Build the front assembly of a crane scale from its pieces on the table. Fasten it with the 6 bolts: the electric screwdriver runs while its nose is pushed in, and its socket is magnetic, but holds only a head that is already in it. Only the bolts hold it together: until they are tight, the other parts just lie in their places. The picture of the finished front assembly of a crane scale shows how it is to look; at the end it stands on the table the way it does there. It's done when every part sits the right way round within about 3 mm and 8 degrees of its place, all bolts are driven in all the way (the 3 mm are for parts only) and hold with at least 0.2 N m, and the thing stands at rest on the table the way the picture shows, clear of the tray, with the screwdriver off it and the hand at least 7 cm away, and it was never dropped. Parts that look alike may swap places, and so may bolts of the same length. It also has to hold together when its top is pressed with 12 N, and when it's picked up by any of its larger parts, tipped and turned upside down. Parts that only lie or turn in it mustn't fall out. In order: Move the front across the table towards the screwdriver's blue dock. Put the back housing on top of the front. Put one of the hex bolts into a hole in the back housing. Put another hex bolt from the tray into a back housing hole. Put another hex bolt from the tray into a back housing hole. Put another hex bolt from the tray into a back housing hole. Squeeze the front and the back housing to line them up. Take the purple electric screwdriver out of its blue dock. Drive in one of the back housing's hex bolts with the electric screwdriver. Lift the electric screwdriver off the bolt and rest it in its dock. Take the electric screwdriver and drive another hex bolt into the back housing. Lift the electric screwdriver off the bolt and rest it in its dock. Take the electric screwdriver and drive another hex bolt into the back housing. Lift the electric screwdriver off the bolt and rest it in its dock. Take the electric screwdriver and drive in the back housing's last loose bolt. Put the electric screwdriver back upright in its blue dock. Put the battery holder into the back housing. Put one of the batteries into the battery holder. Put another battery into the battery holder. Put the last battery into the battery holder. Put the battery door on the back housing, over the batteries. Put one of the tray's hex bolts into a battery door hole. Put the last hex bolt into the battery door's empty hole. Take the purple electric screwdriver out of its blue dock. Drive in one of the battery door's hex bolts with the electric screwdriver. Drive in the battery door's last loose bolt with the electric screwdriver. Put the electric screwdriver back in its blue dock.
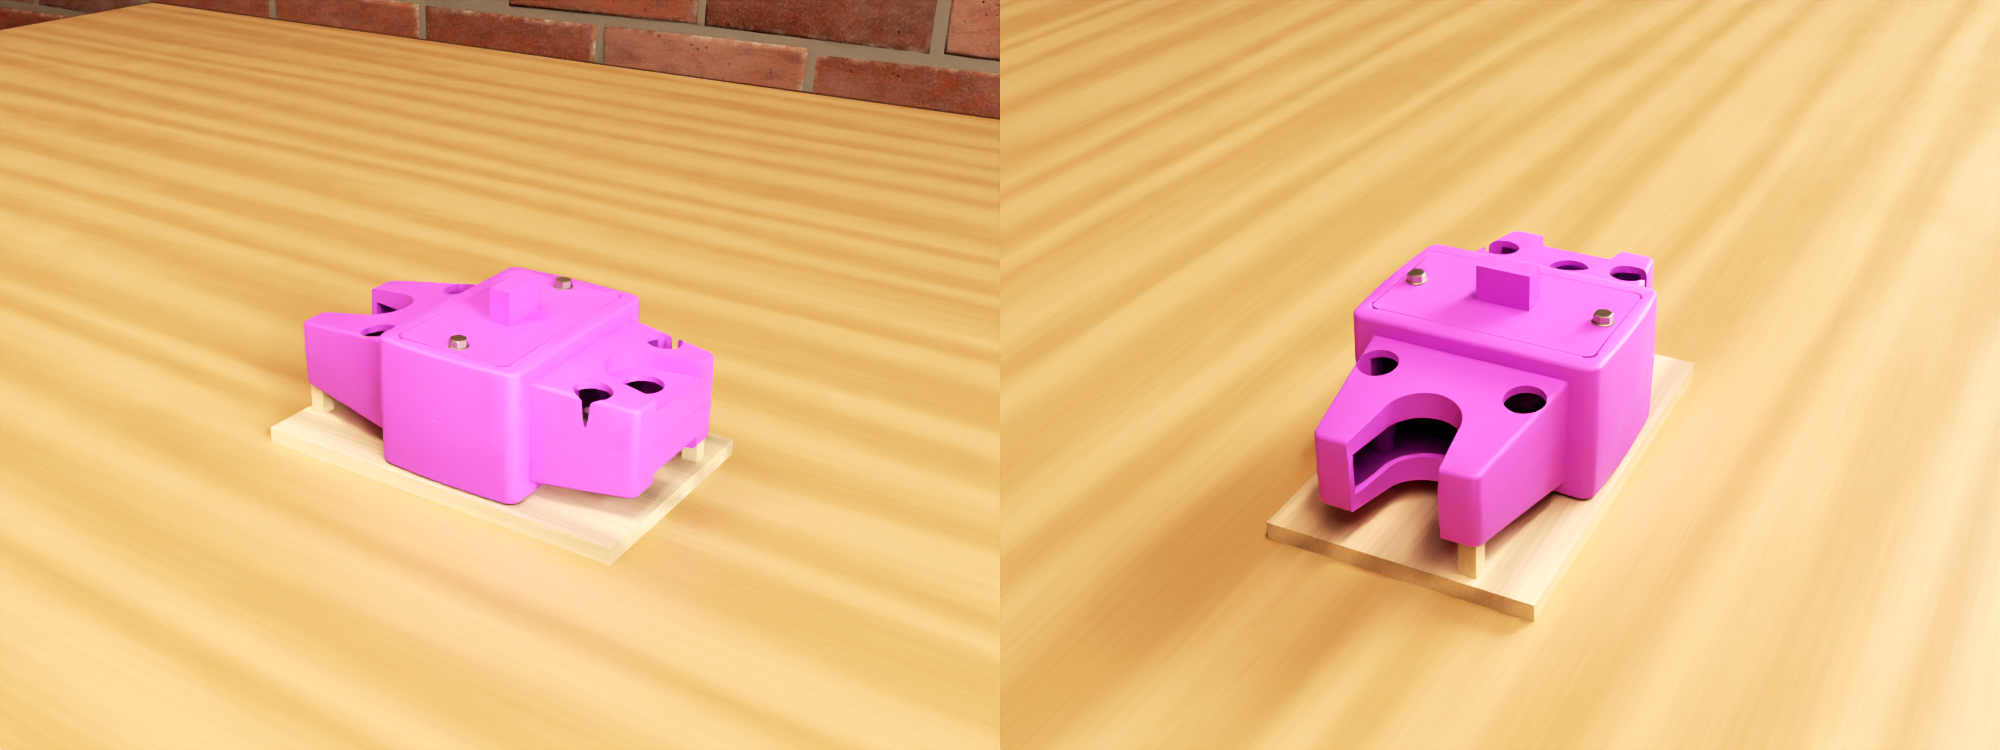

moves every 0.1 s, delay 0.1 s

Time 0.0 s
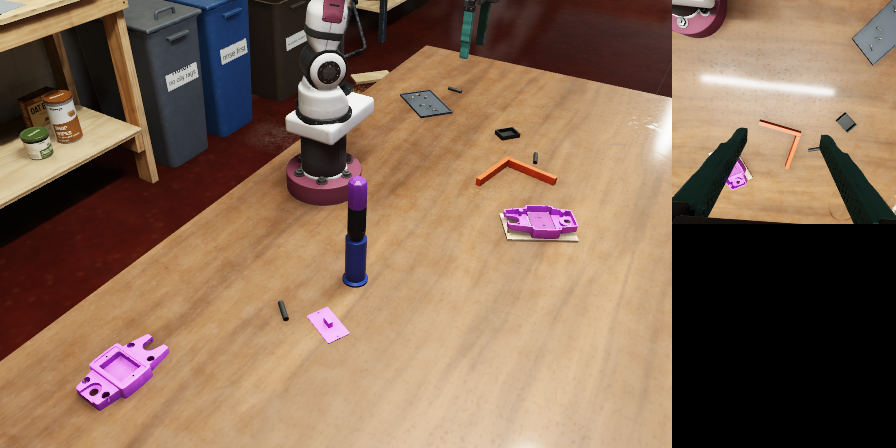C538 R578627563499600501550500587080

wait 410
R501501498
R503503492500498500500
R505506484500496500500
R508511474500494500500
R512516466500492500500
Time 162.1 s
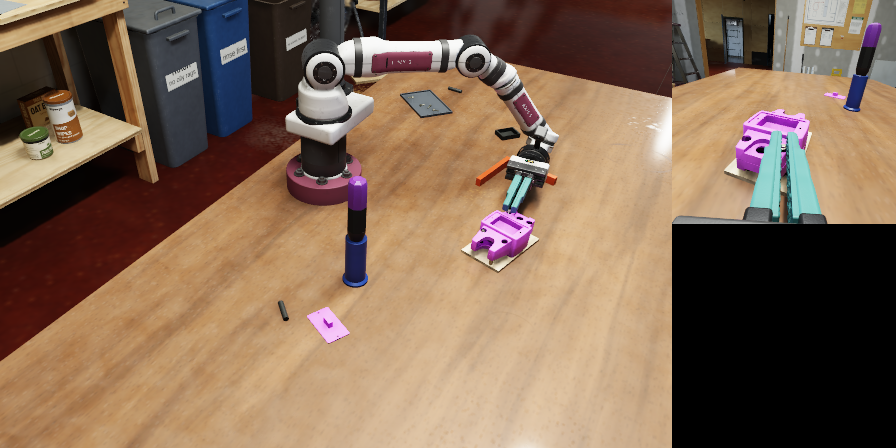C538 R588683496452512413412497548005

hold
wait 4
R500500500500500500515
R500500500500500500505
hold
hold
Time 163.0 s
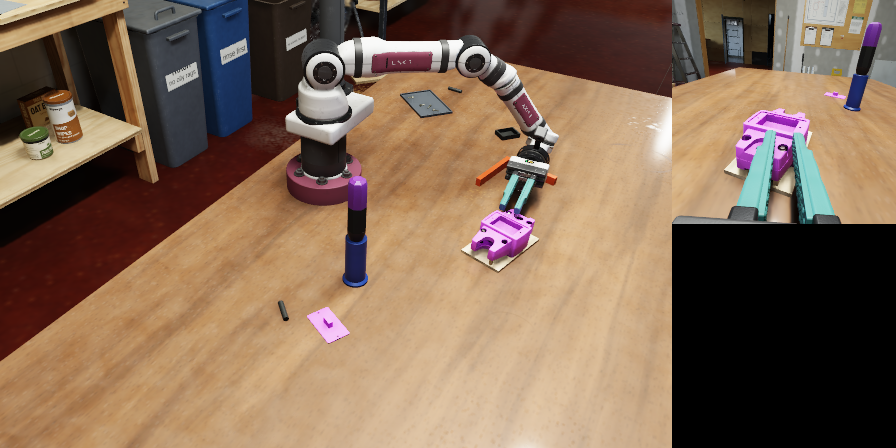C538 R588684496452512413412497548020

hold
hold
R500499500
R500494500
R500488501
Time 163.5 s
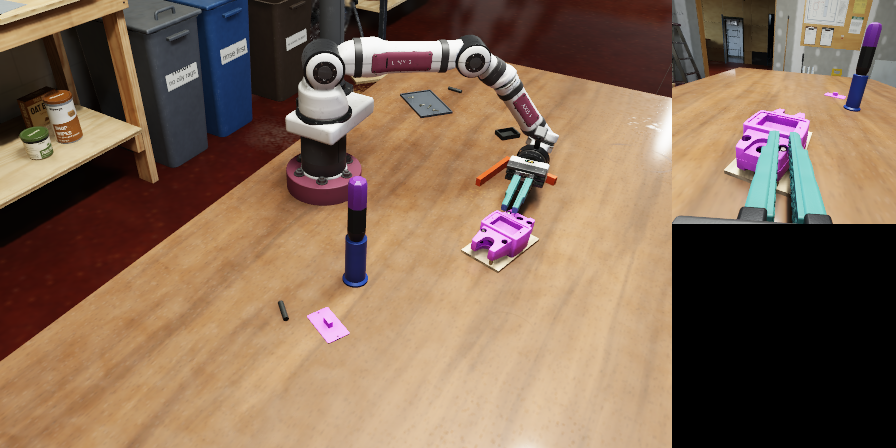C538 R588683496452512413412497548010

R502483504
R504480507500500500512
R504482507
R503486506
R502492503
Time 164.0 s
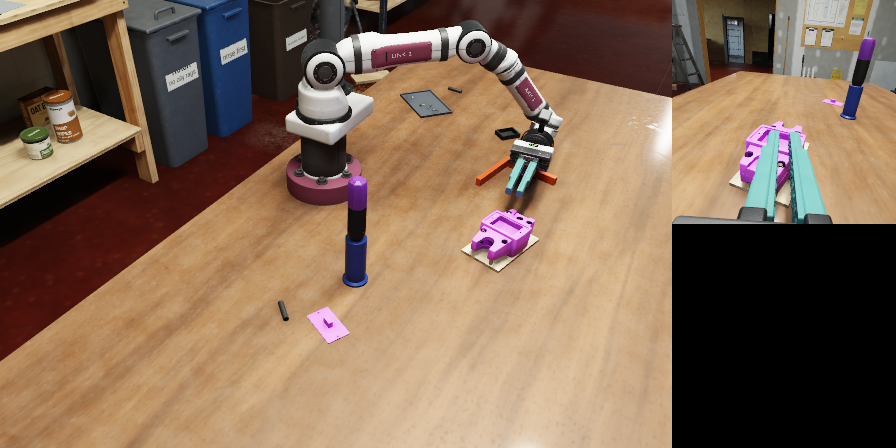C538 R589674498452512413412497548017

hold
hold
hold
hold
hold
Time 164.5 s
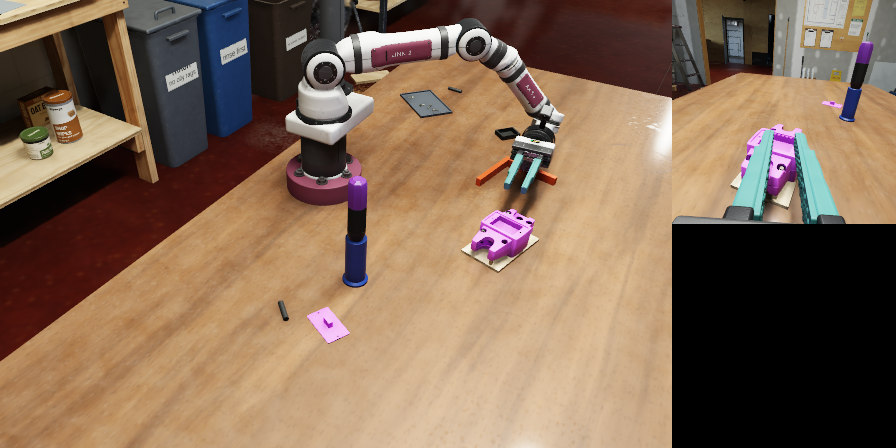C538 R589673499452512413412497548022

hold
hold
hold
hold
hold
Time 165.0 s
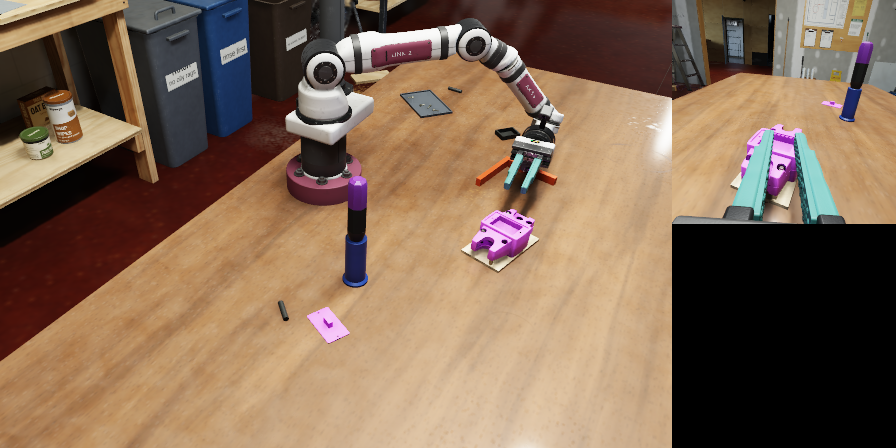C538 R589673499452512413412497548022

hold
hold
hold
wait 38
R502500503501499500500
R505499508503497500500
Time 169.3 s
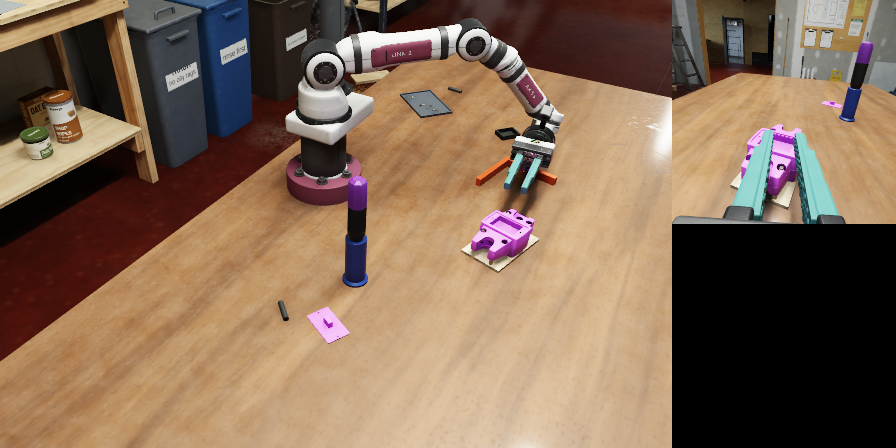C538 R589673499452512413412497548022

R509498516506495500500
R513498525508492500500
R515498532511490501500
R516498536512488501500
R516498538513487501500
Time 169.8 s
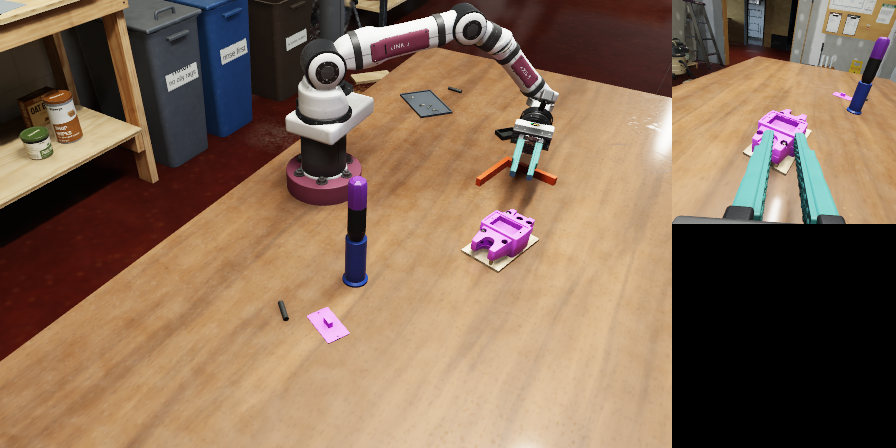C538 R595672511464524410407491535022

R515498540513487502500
R514499541513487503500
R511500542513487503500
R509501542513487503500
R508501542512487503500
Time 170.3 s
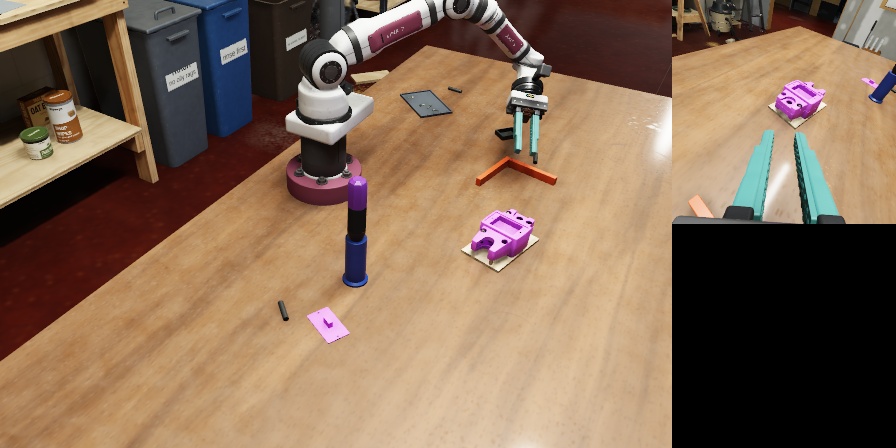C538 R602671532485544412402482508022

R506501543512487504500
R505501543512486504500
R503501543512486504500
R501502543512486505500
R498502544511486505500
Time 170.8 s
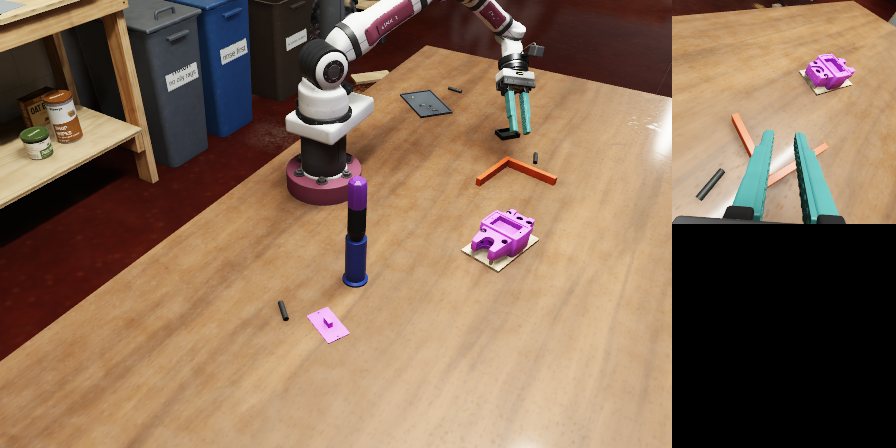C538 R605671557504563423406475475022

R496501544511486505500
R495502544511486506500
R494502544511486506500
R492503544511485506500
R490503543510485506500
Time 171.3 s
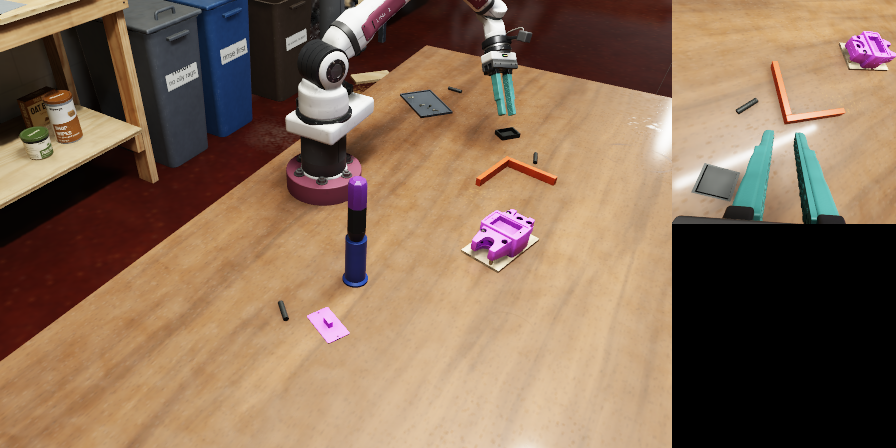C538 R602672578514576437418474450022

R488503543510485506500
R485504542510485507500
R483504542510486507500
R483504542509486507500
R482505541509485507500
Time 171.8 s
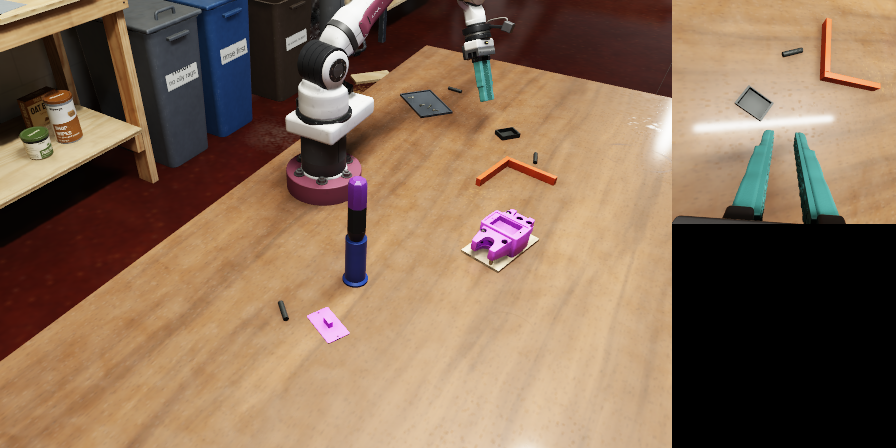C538 R595674600520587455438476426022

R479506540509485507500
R476505539509485508500
R475505538509485508500
R474506537509485508500
R473506536508485508500
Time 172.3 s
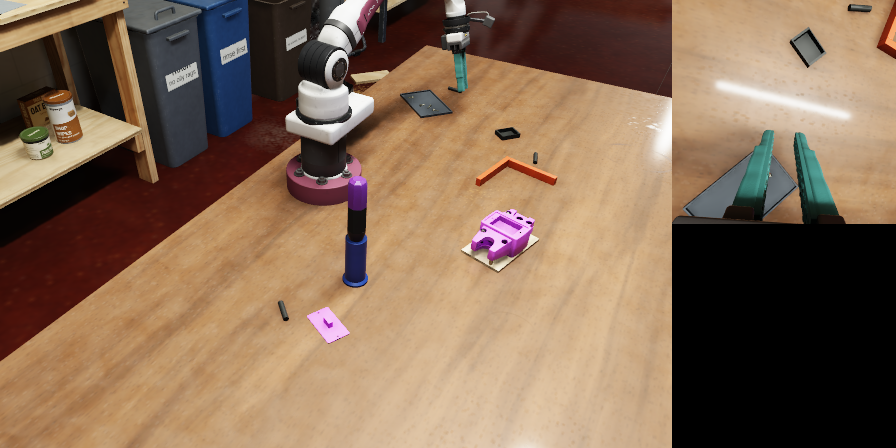C538 R584676621518595474464482408022

R472506535508485508500
R470506534508485508500
R468506534508484508500
R467507533508485509500
R470514528507487508500
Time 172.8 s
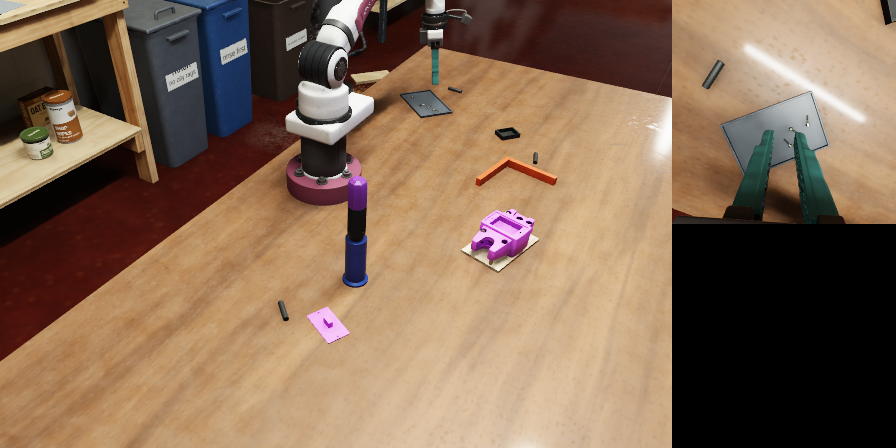C538 R568679639509599491493492401022

R475522521505489506500
R483524512504493504500
R492521505
R498513501501499501500
R500505500
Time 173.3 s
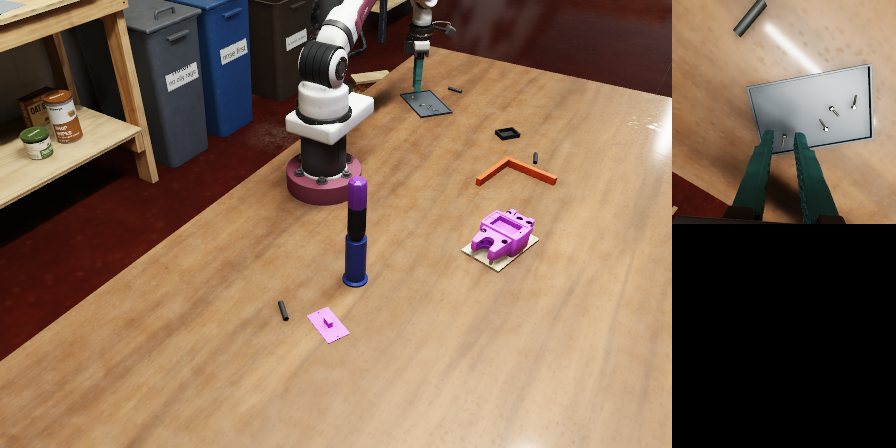C538 R559689646502600499507498400022

hold
hold
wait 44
R500501500500500500493
R500503500500501500500
R500505499500503500494
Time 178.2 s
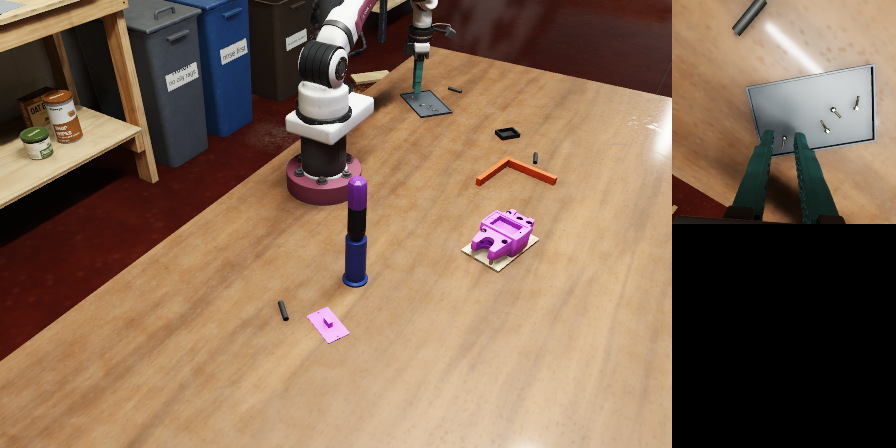C538 R559690646502600499507499400018

R500506499500504500500
R500507499500504500500
R500508500500503500500
R500507500500502500500
R500506500
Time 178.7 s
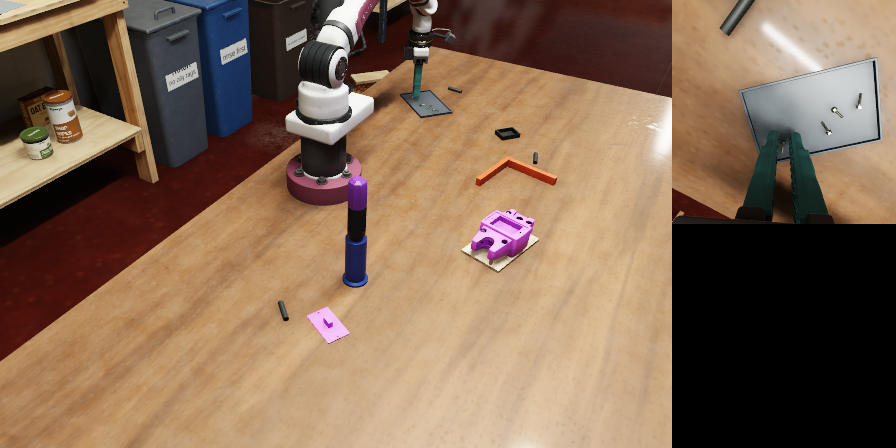C538 R559693646502600499501499400012

R500506500
R500505500
hold
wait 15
R500502499500500500489
hold
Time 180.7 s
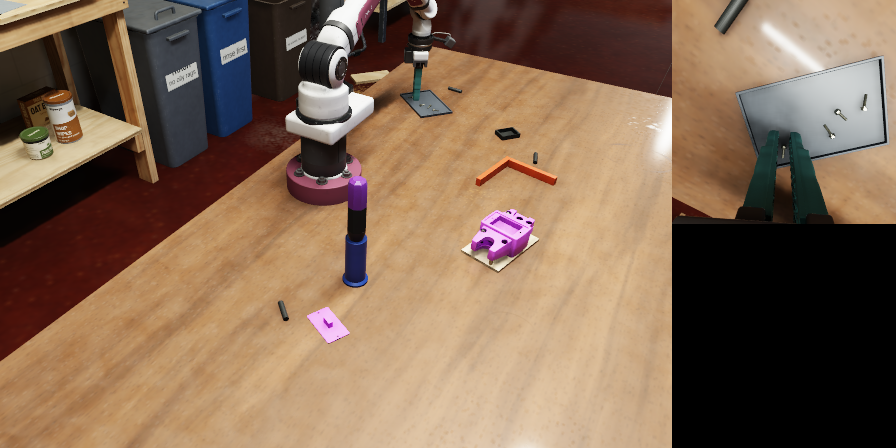C538 R559695646502600499501499400011

hold
R500502500
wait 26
R500501500
R501495499
R502487498500501499500
